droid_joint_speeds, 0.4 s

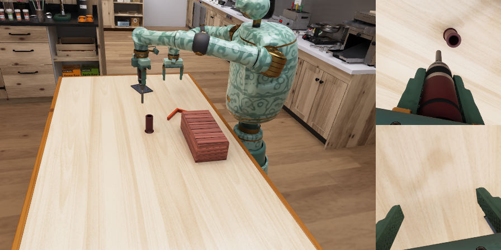R joints 79 64 -83 114 -133 102 -80, 429 -311 912, 0 0 -100, 99 14 0, 96. L joints 112 -4 -120 39 -87 100 -152, 618 43 1036, 0 0 -100, -38 92 0, 34. Torso joints 325. Base. Camera 616 1367 1575, -16 -85 -51, -99 14 7

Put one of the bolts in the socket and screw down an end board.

[0.00, 0.00, 0.00, -0.01, 0.00, -0.01, -0.01, 0.13, -0.01, -0.02, 0.00, -0.03, 0.00, 0.01, -0.01, 1.00, 0.000, 0.005, -0.100, 0.134]
